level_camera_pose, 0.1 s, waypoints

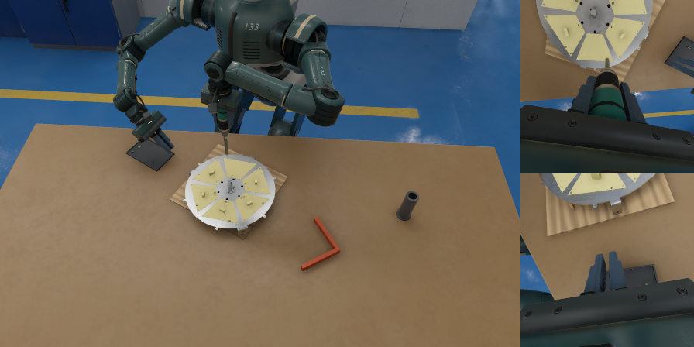R -316 1110 961, 60 72 -34, -52 4 -85, 8. L -111 930 909, 0 100 0, -92 0 39, 36. Base. Camera 1173, 0 80 61, 100 0 0
R421777490560572466448504415008 L472733477500600500408500539036 B500500500

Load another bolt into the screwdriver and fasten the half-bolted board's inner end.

R414780488537590479445503417009 L490735470500600500403500525022
